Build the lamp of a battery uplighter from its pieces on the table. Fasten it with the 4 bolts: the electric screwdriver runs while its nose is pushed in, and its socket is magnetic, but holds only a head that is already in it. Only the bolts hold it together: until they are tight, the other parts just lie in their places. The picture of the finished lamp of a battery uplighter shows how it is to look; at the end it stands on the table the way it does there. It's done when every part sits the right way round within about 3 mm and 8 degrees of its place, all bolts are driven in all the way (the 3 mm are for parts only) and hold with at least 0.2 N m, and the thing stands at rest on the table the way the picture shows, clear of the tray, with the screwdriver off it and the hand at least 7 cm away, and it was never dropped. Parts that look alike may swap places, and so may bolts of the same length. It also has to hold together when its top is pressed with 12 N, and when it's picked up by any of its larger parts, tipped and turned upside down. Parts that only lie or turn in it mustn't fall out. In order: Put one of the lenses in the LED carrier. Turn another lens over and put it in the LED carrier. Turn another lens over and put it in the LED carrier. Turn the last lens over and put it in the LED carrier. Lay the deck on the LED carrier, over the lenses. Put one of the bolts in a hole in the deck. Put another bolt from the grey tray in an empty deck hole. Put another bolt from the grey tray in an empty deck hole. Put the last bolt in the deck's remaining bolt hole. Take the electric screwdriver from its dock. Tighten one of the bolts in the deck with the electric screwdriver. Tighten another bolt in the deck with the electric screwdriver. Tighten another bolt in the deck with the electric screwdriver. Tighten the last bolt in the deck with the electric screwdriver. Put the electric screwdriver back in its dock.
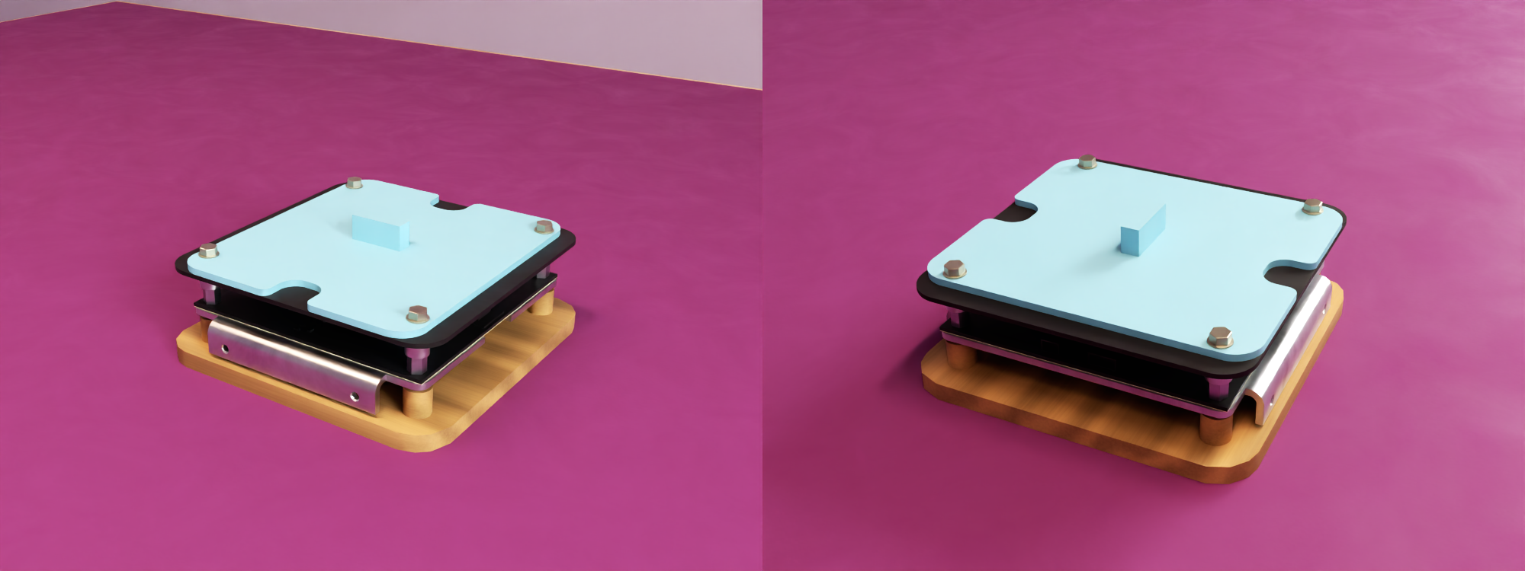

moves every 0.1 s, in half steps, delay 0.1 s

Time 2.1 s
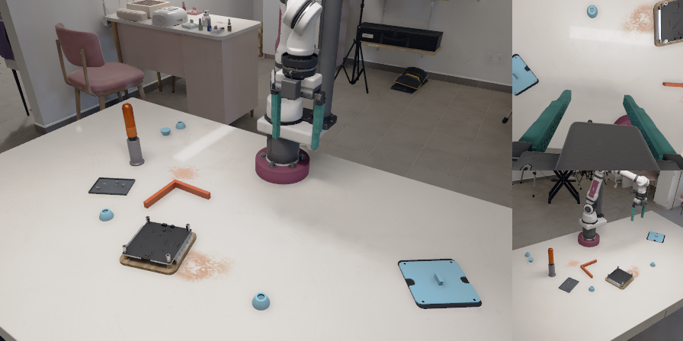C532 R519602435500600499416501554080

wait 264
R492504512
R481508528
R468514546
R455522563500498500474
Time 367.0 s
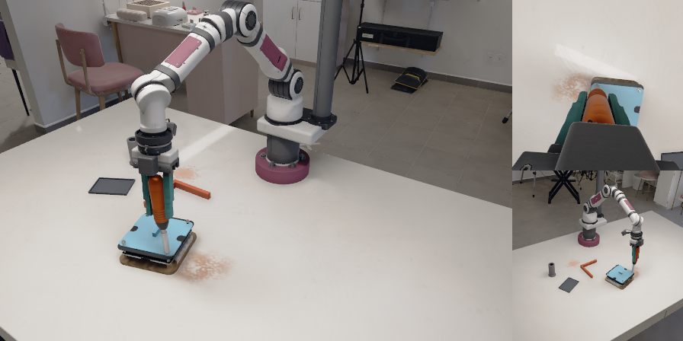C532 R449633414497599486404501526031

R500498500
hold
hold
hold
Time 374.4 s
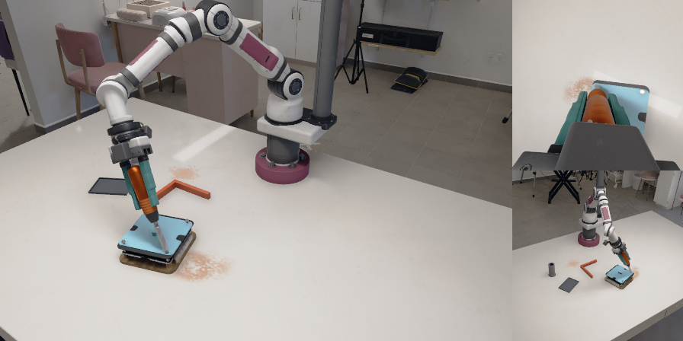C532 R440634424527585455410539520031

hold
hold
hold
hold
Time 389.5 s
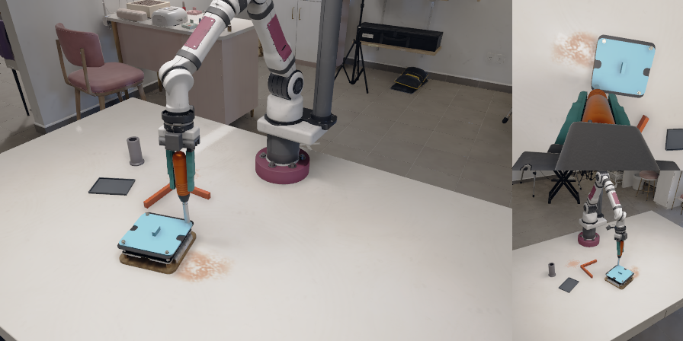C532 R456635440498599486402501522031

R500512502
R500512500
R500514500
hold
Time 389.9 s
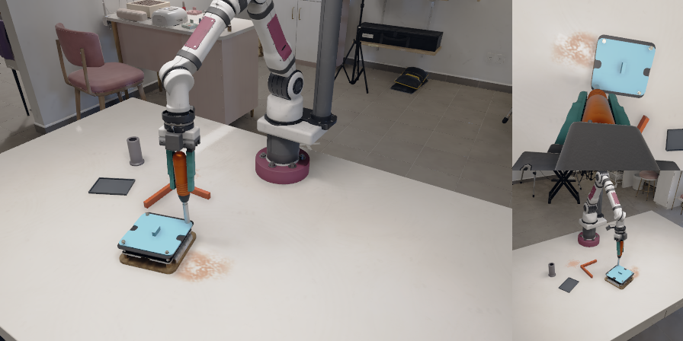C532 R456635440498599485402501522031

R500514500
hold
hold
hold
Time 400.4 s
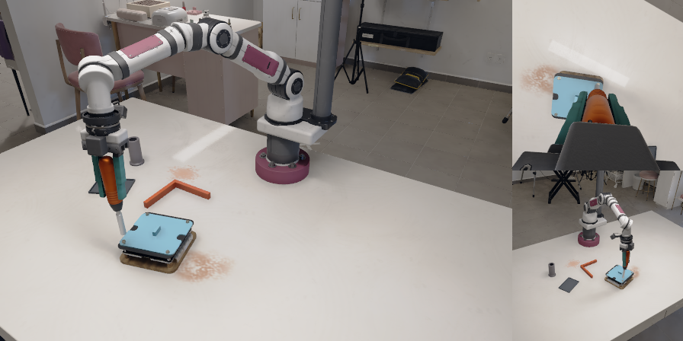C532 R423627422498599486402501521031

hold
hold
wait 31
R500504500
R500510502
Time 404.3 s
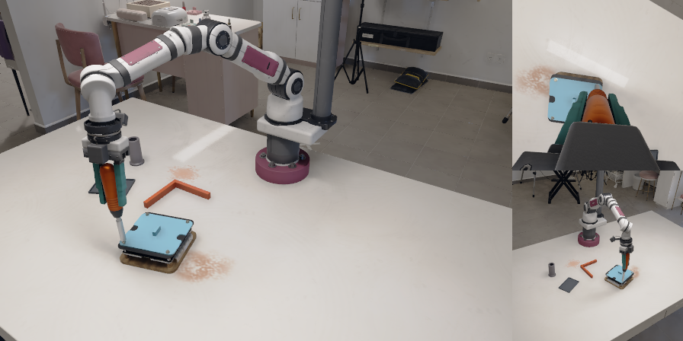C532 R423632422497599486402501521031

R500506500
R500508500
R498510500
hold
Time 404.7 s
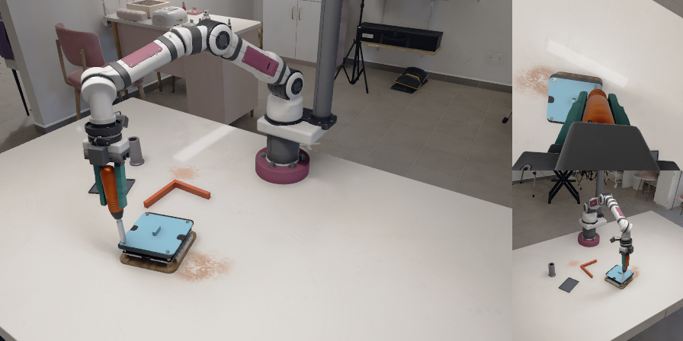C532 R423633422497599486402500521031

R500504500
hold
R500498500
hold
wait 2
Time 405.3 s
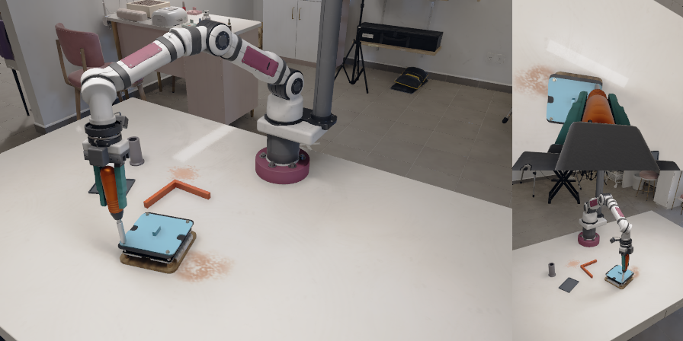C532 R423633422497599486402500521031

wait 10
R500500500
R498502502
R498504500
R498508500
R500510500
hold
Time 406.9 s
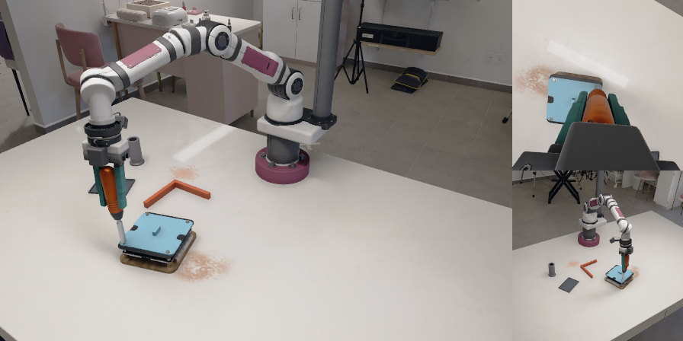C532 R422633422498599485402501521031

R498508500
hold
R498508500
R500510500
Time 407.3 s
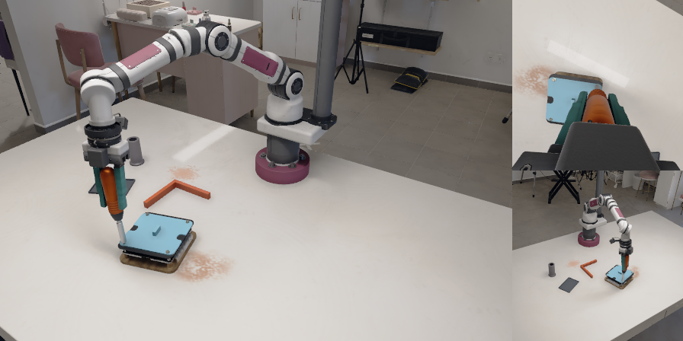C532 R422634422498599485402501521031

R500510500
R500510500
hold
hold
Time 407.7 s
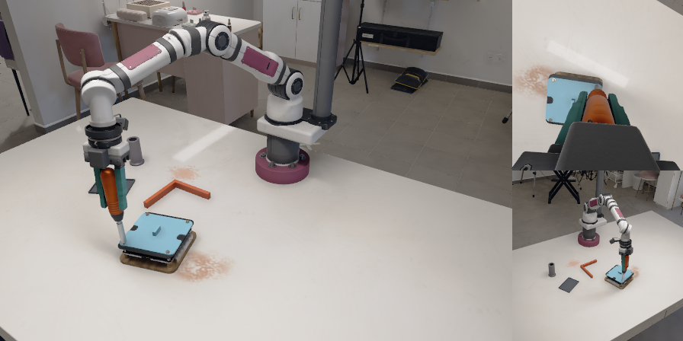C532 R423634422498599485402501520031

R500510500
hold
R500510500
hold
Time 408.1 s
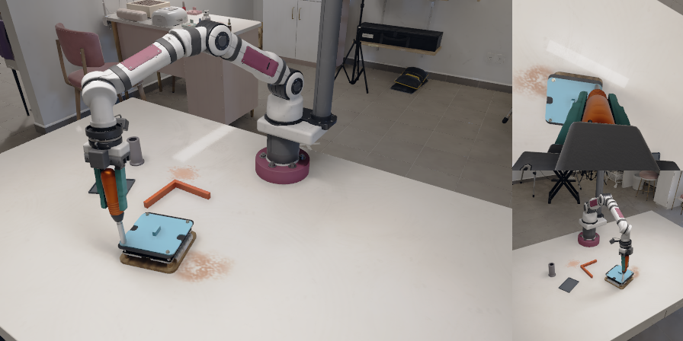C532 R423634422498599485402501520031

R500512500
hold
R500512500
hold
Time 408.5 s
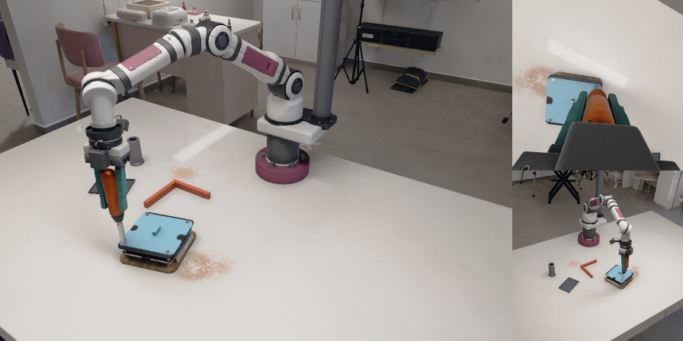C532 R423635422497599485402501520031

R500514500
hold
R500514500
hold
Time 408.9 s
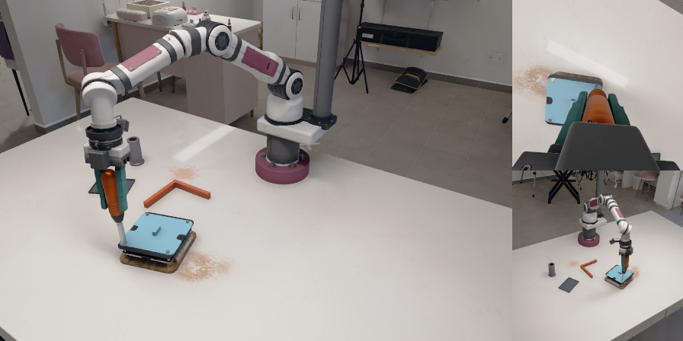C532 R423635422497599485402501520031

R500514500
hold
hold
hold
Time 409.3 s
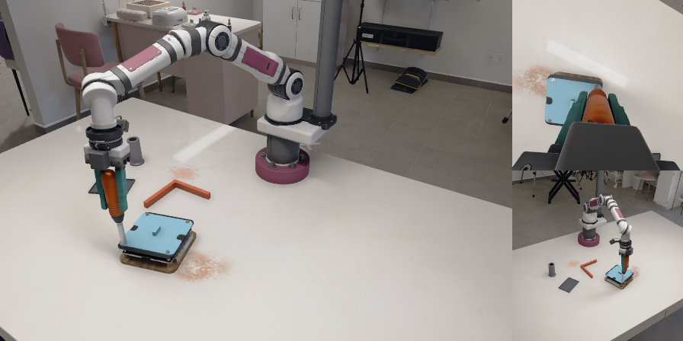C532 R423635422497599485402501520031

R500512500500502500500
hold
hold
hold
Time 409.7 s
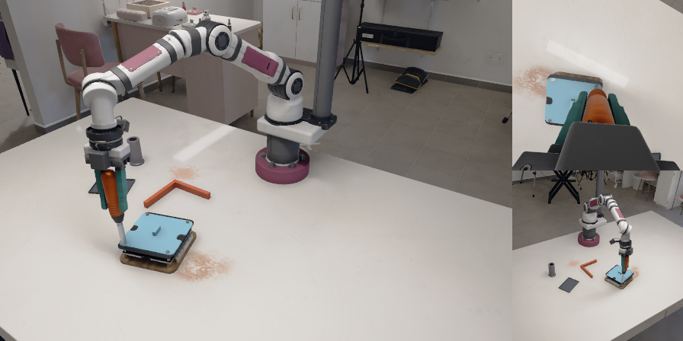C532 R423635422497599486402500521031

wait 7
R500510500
R500504500
R501498504498500500500
R502498510492500501500
R505500515487500504500
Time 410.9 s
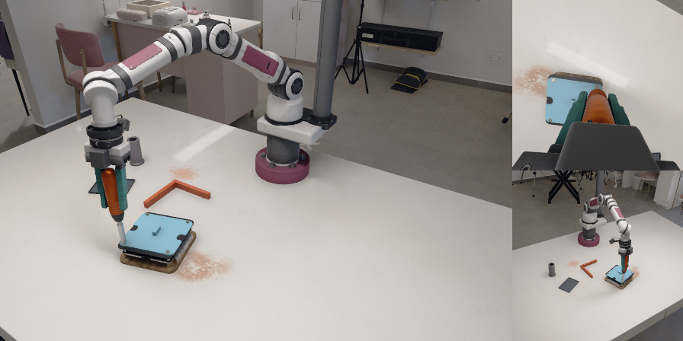C532 R423634422497599484402500521031

R506500521483500505500
R506500523481500506500
R507502527481500506500
R509504529481500507500
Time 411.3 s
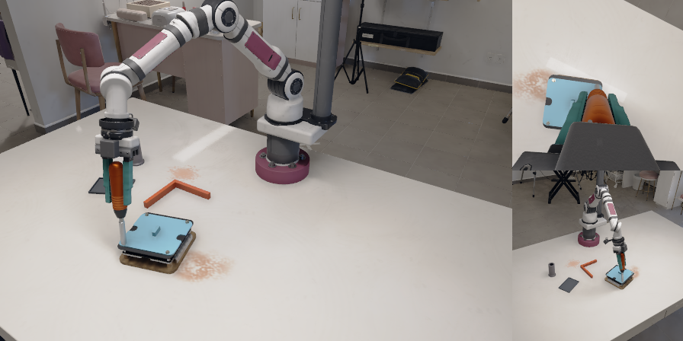C532 R424634426493594467402500521031

R509504529481500506500
R509504527480498504500
R508506523482498503500
R509504519488498502500
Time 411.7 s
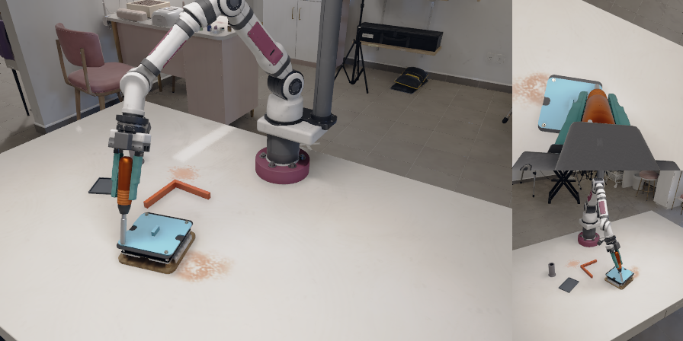C532 R425635432487585450402497522031

R509502515492498499500
R506496509494498499500
R503490504
R500488502498500500500
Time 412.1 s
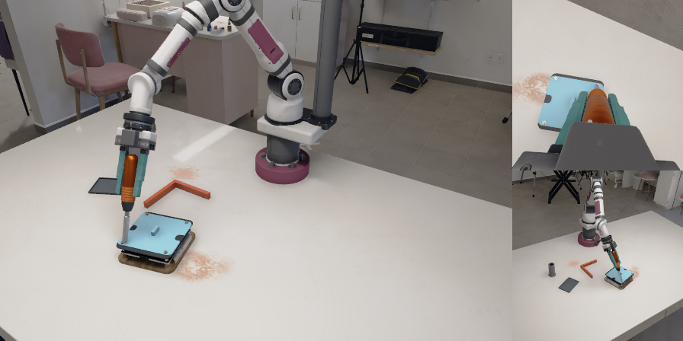C532 R426635435486582445402498521031

R498492500
hold
R500498500
hold
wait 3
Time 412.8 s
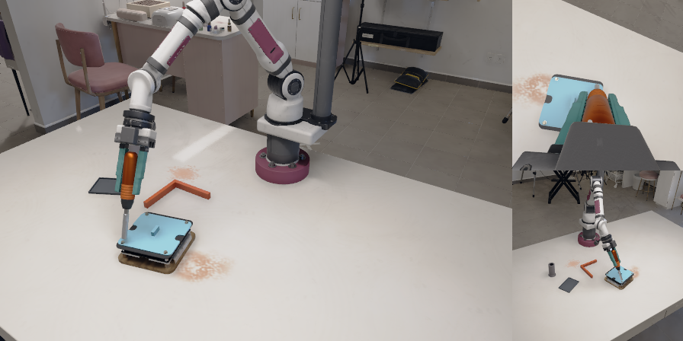C532 R426634435486582444402497521031

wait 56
R500486502
R501466504
R496446513502504498500
R491432528505510495500
R485432550507516495500
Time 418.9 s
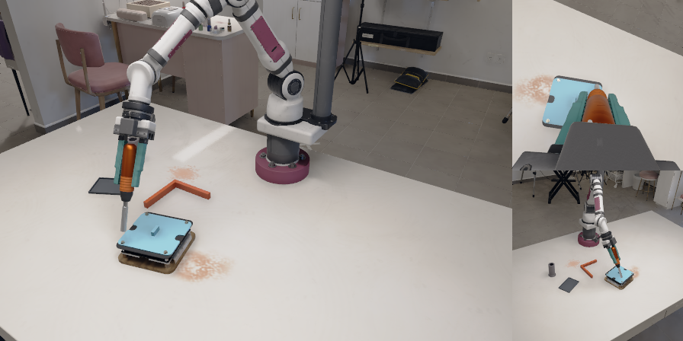C532 R426627436485582445403498522031

R480444571509520492500
R477460585510522490500
R475474598512524490500
R474486604514524489500
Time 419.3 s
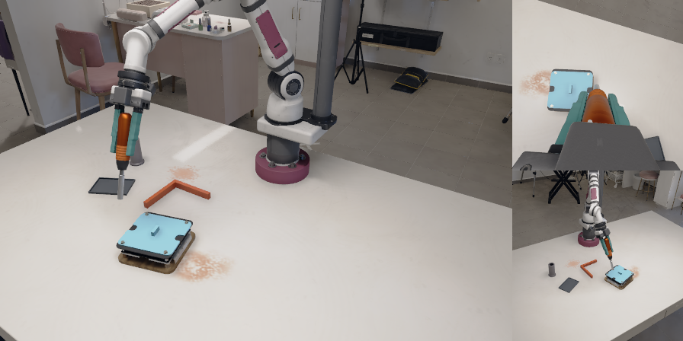C532 R422615450483586452407501536031

R472496605515524491500
R470502605513526492500
R470502605513526492500
R472502605514524489500
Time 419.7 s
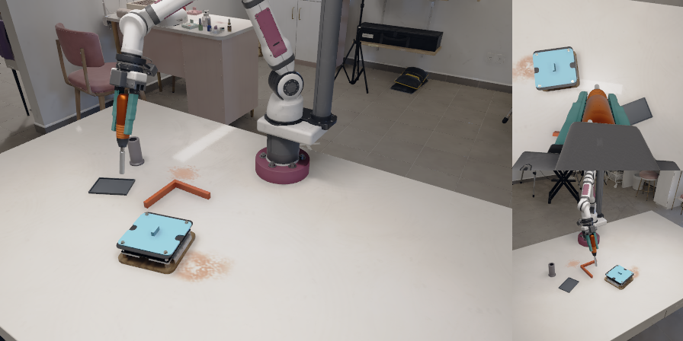C532 R416613472481591463415504552031

R472502605514524489500
R473502607513526492500
R471504607513526492500
R471506607515524491500
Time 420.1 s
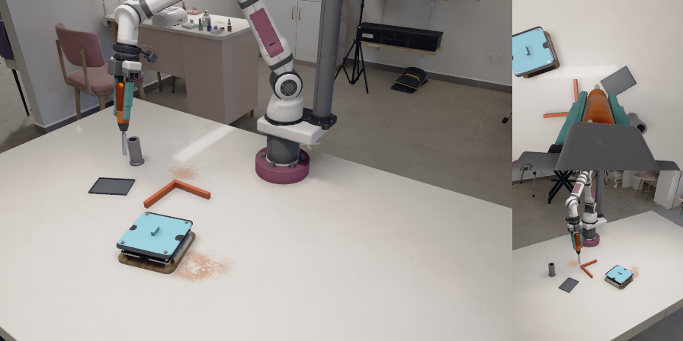C532 R409614495483595475426504567031

R473506609515524491500
R475508606513524492500
R476512604511522492500
R480520589509518494500
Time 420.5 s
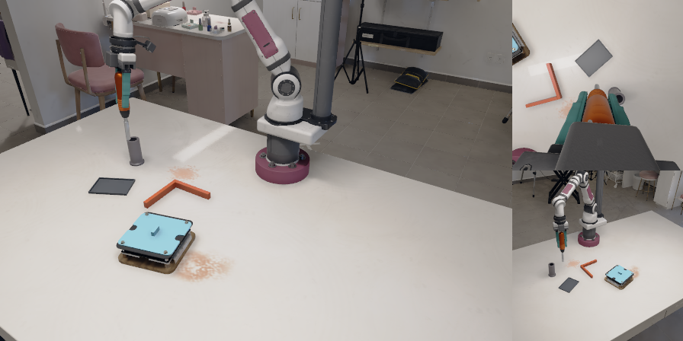C532 R403615517486598486439502579031

R485528566508510497500
R491544540
R497562519502502500500
R501570504
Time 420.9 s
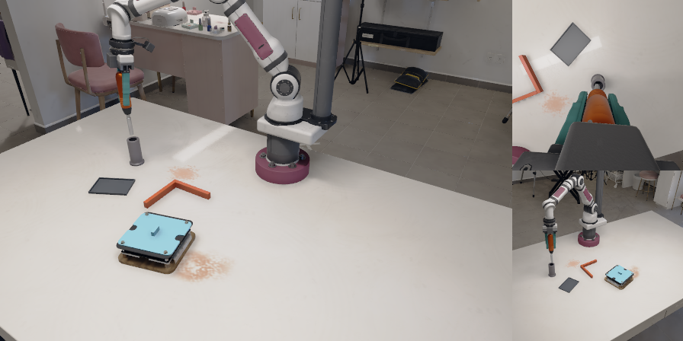C532 R400622532488599492446500584031

R500572500
R500562500
R502546500
R504526499
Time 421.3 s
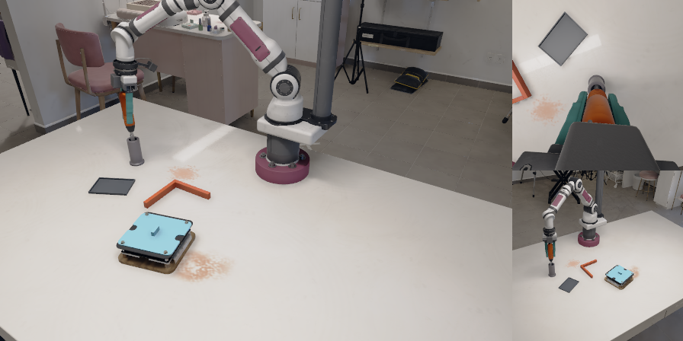C532 R399637533488599492446500584031

R502508500
hold
hold
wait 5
R500504500
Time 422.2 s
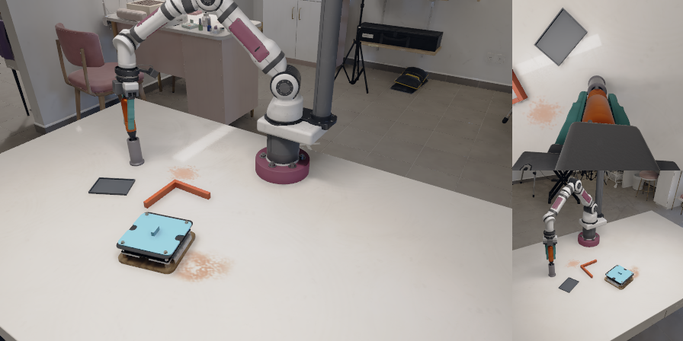C532 R400640532488599492446500584031

R500510500
R500514500
R500516500
R500514500
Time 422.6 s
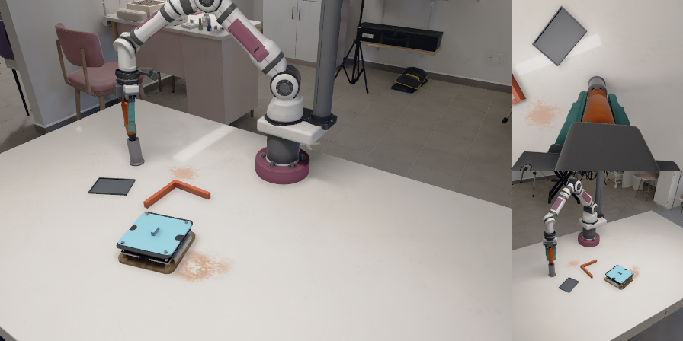C532 R400643532488599492446500584031

R500512500
R500508500
hold
hold
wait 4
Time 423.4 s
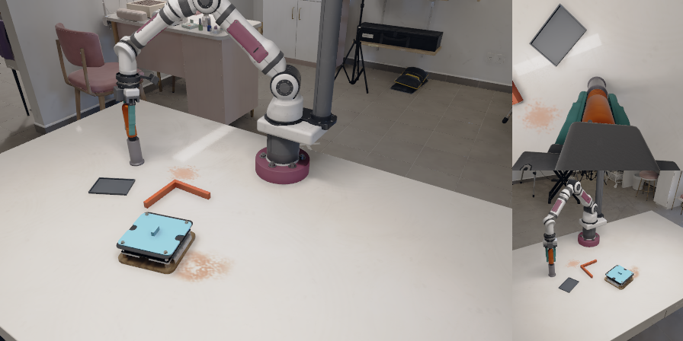C532 R400645532488599492446500584031

hold
hold
R500504500500500500525
hold
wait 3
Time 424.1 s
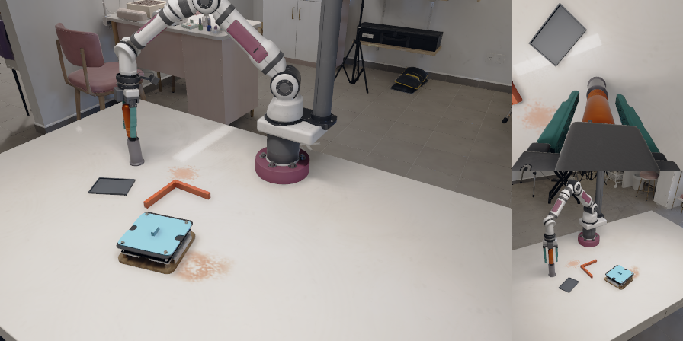C532 R400646532488599492446500584056

hold
R500492500
R500474500
R500454500
R500434500
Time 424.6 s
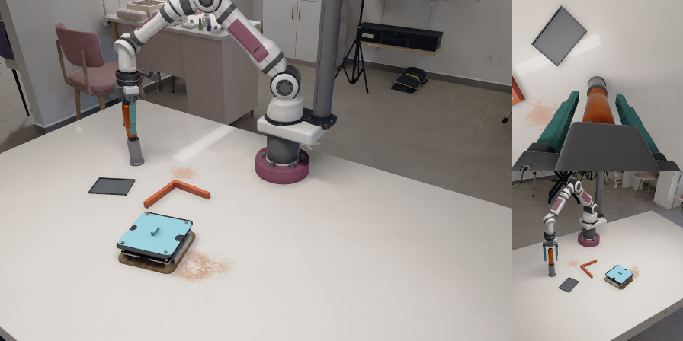C532 R400642532488599492446500584056

R500420500
R500416500
R500424500
R500442498
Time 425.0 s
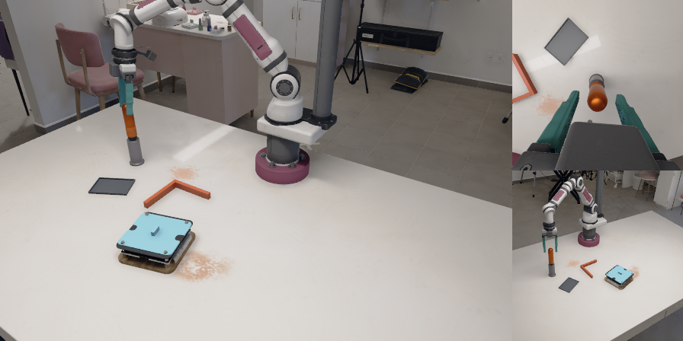C532 R400625532488599492446500584056

R500464498
R498484500
R500496500
R500500500
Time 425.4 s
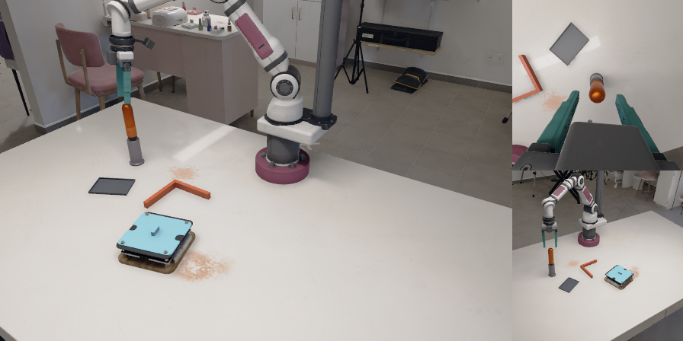C532 R400618532488599492446500584056

hold
hold
hold
hold
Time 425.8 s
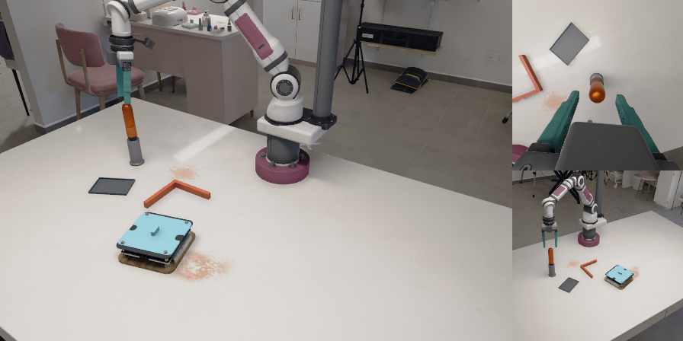C532 R400618532488599492446500584056

hold
hold
hold
hold
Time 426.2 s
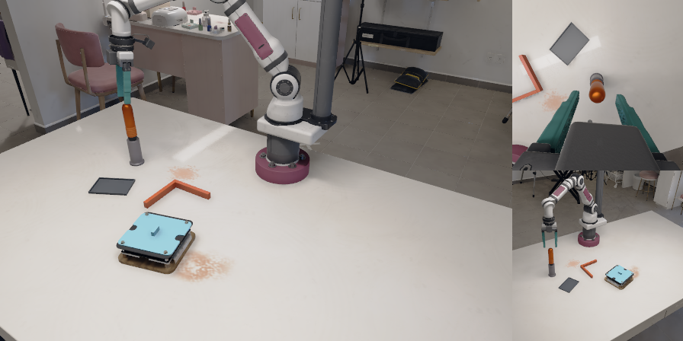C532 R400618532488599492446500584056

done
